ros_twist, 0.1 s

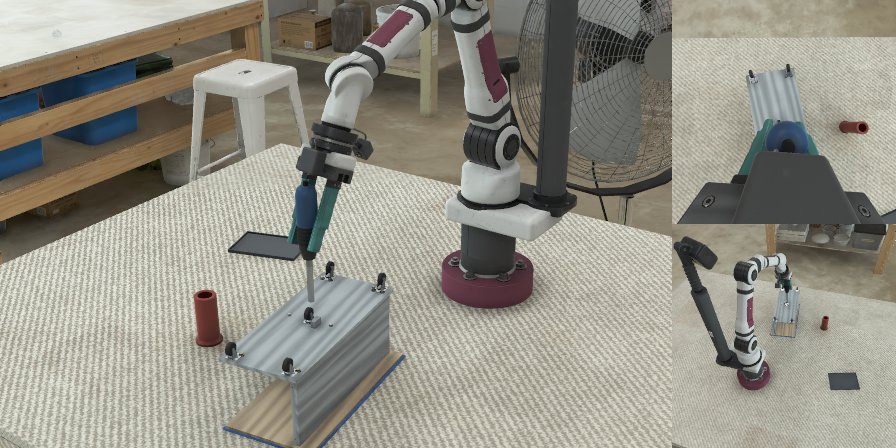R 455 -54 261, 42 -5 -91, -12 -99 0, 32. Camera 1475 824 887, -71 -57 -41, -61 79 -3

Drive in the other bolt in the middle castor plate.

twist: {linear: {x: -0.002, y: -0.006, z: 0.006}, angular: {x: 0.00, y: 0.00, z: 0.00}}
gripper: {position: 0.000}
